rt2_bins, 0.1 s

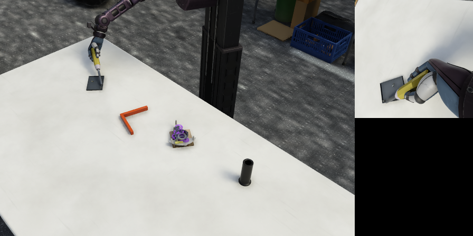R 521 -162 68, 13 90 -43, 51 -43 -74, 21, tips 10 13 104, 20 45 105, 5 48 105, -9 36 47, -18 35 42. Base. Camera 695 1565 1164, -26 -70 -66, -94 34 1

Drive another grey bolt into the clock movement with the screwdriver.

0 131 129 132 124 124 135 237 128 128 128 128 128 128 128 128 128 128 128 128 128 128 128 128 128 128
